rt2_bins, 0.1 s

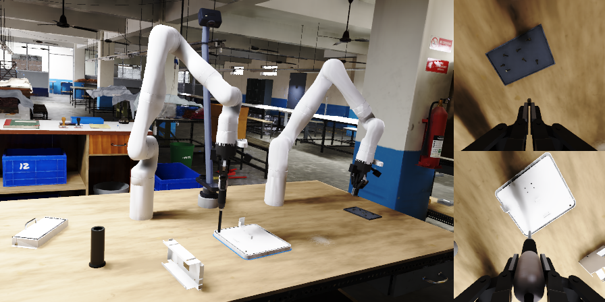R 328 -111 206, 1 -1 -100, 87 -50 1, 34. L 303 602 120, -6 -11 -99, 94 -33 -2, 3. Camera 1456 -725 551, -86 47 -18, 47 88 8

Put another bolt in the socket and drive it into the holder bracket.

0 128 128 128 128 128 128 255 132 118 128 119 129 110 244
